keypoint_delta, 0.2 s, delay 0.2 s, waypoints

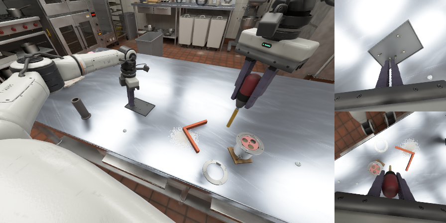R 220 239 289, 0 100 0, -53 0 85, 36. L -199 469 533, -12 99 -7, 54 0 -84, 7. Base. Head 30 45. Camera 496, 0 71 71, 100 0 0

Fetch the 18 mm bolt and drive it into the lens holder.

R500499500495500508505500491 L500508498503500496498500503
